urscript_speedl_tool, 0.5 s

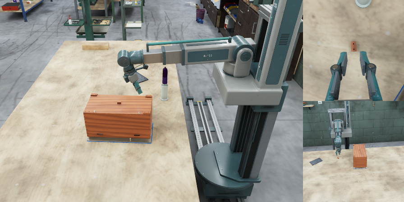R -77 816 1371, 31 94 13, 39 0 -92, 27. Base. Camera 899, 0 55 84, 100 0 0

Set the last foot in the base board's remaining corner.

speedl(in_tool([0.001, -0.003, 0.090, 0.02, 0.00, -0.06]), a=5)
rq_move(181)
set_base([0.000, 0.000, 0.000])
